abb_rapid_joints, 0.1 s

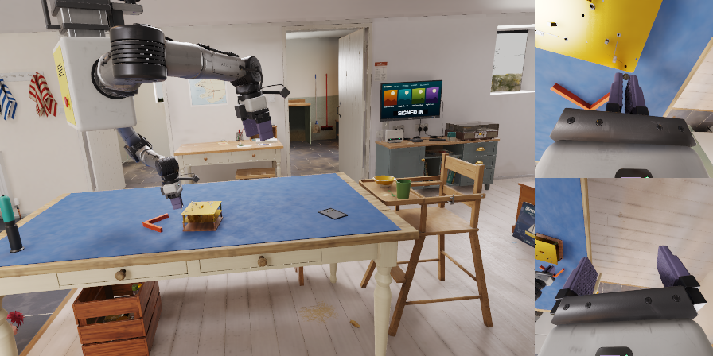R joints 73 102 -78 128 84 -76 37, 330 -499 453, 17 -3 -98, -17 -99 0, 94. L joints 27 25 -89 114 21 -84 56, 245 29 117, 12 -8 -99, -54 -84 0, 8. Torso joints 696. Base. Camera -208 -1332 587, 54 80 -26, 82 -57 -5
T_ROB_R: MoveAbsJ [73.1,102.1,-77.7,127.7,84.0,-76.4,36.8], vmax, fine, tool0;
T_ROB_R: g_MoveTo 94.0;
T_ROB_L: MoveAbsJ [27.3,25.4,-89.2,113.8,20.6,-84.5,56.2], vmax, fine, tool0;
T_ROB_L: g_MoveTo 8.2;
Set_torso [695.8];
Set_base [0.0,0.0,0.0];

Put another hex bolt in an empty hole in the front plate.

T_ROB_L: MoveAbsJ [27.2,25.3,-89.2,113.5,20.5,-84.2,56.2], vmax, fine, tool0;
T_ROB_L: g_MoveTo 0.2;
